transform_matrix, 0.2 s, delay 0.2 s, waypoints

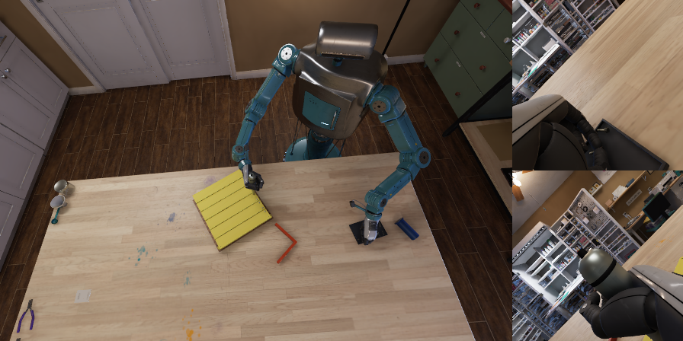R 647 37 200, -20 98 -2, 98 20 -2, 0, tips 35 64 103, 20 37 68, 5 37 68. L 510 499 -1, 5 4 -100, -79 -61 -7, 0, tips 18 -38 107, 19 -55 108, 7 -43 74. Base. Camera 955 301 1157, -32 -32 -89, -62 78 -6
right matrix: 0.017 0.979 -0.203 0.647 0.027 0.202 0.979 0.037 1.000 -0.022 -0.023 0.200; gripper: 0.000; thumb: 0.035 0.064 0.103; index: 0.020 0.037 0.068; middle: 0.005 0.037 0.068
left matrix: 0.608 -0.792 0.054 0.510 -0.794 -0.607 0.040 0.499 0.001 -0.067 -0.998 -0.001; gripper: 0.000; thumb: 0.018 -0.038 0.107; index: 0.019 -0.055 0.108; middle: 0.007 -0.043 0.074
base: 0.000 0.000 0.000

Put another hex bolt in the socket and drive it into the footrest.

right matrix: 0.028 0.979 -0.203 0.647 0.006 0.203 0.979 0.036 1.000 -0.029 -0.001 0.193; thumb: 0.035 0.065 0.102; index: 0.020 0.045 0.057; middle: 0.005 0.047 0.058
left matrix: 0.608 -0.793 0.043 0.510 -0.794 -0.607 0.038 0.499 -0.004 -0.057 -0.998 -0.005; thumb: 0.018 -0.040 0.104; index: 0.020 -0.052 0.106; middle: 0.007 -0.043 0.071
